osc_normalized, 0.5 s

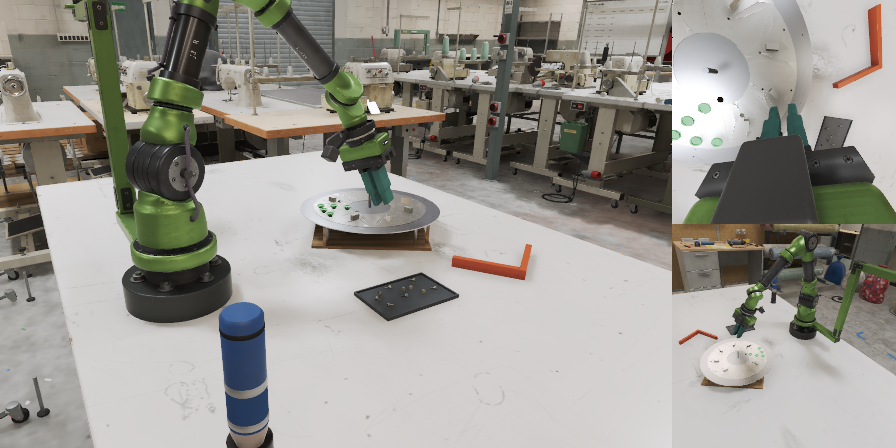R 412 -6 107, 30 -20 -93, 36 -88 31, 13. Camera -172 -743 401, 51 79 -35, 84 -54 1

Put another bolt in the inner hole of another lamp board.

[-0.032, -0.276, -0.045, 0.027, -0.383, 0.181, 0.72]
